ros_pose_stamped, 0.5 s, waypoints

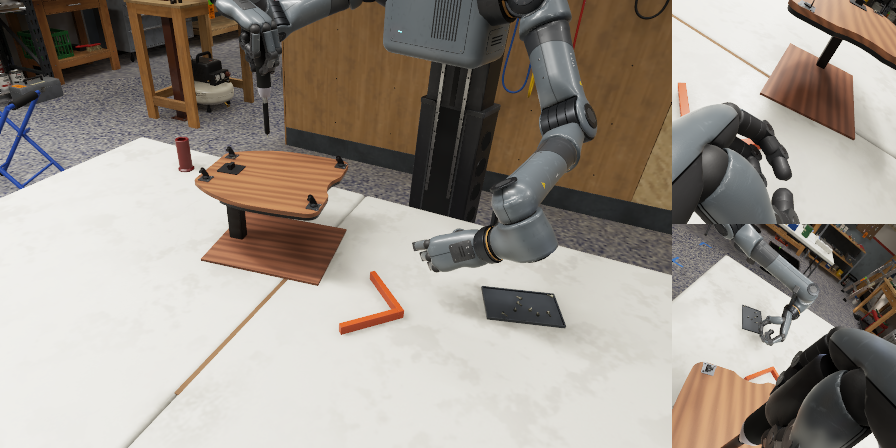R 556 -119 1159, -4 5 -100, -8 100 5, 19, tips 16 27 124, 25 64 124, 6 60 124, -14 43 56. L 476 286 867, -61 -55 -56, -77 58 26, 0, tips 17 -35 107, 25 -58 109, 6 -44 75, -13 -40 67. Base. Camera 1198 638 1406, -64 -55 -54, -66 75 2
right_pose: {position: {x: 0.5565, y: -0.1189, z: 1.1588}, orientation: {x: 0.042, y: -0.999, z: -0.024, w: 0.018}}
right_gripper: {position: 0.0188}
right_thumb: {thumb_x: 0.0158, thumb_y: 0.0266, thumb_z: 0.1235}
right_index: {index_x: 0.0250, index_y: 0.0638, index_z: 0.1243}
right_middle: {middle_x: 0.0056, middle_y: 0.0599, middle_z: 0.1243}
right_ring: {ring_x: -0.0136, ring_y: 0.0428, ring_z: 0.0562}
left_pose: {position: {x: 0.4756, y: 0.2857, z: 0.8671}, orientation: {x: 0.445, y: -0.764, z: 0.097, w: 0.456}}
left_gripper: {position: 0.0000}
left_thumb: {thumb_x: 0.0174, thumb_y: -0.0348, thumb_z: 0.1072}
left_index: {index_x: 0.0249, index_y: -0.0577, index_z: 0.1086}
left_middle: {middle_x: 0.0056, middle_y: -0.0439, middle_z: 0.0747}
left_ring: {ring_x: -0.0131, ring_y: -0.0399, ring_z: 0.0669}
base: {forward: 0.0000, left: 0.0000, turn_left: 0.000}

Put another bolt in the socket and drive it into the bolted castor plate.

right_pose: {position: {x: 0.5735, y: -0.1828, z: 1.1362}, orientation: {x: -0.051, y: -0.998, z: -0.022, w: 0.017}}
right_gripper: {position: 0.0039}
right_thumb: {thumb_x: 0.0218, thumb_y: 0.0625, thumb_z: 0.1094}
right_index: {index_x: 0.0231, index_y: 0.0399, index_z: 0.1135}
right_middle: {middle_x: 0.0056, middle_y: 0.0474, middle_z: 0.1184}
right_ring: {ring_x: -0.0135, ring_y: 0.0428, ring_z: 0.0562}
left_pose: {position: {x: 0.4662, y: 0.3529, z: 0.8453}, orientation: {x: 0.401, y: -0.857, z: 0.055, w: 0.317}}
left_gripper: {position: 0.0001}
left_thumb: {thumb_x: 0.0178, thumb_y: -0.0349, thumb_z: 0.1072}
left_index: {index_x: 0.0253, index_y: -0.0577, index_z: 0.1086}
left_middle: {middle_x: 0.0056, middle_y: -0.0440, middle_z: 0.0745}
left_ring: {ring_x: -0.0132, ring_y: -0.0399, ring_z: 0.0670}
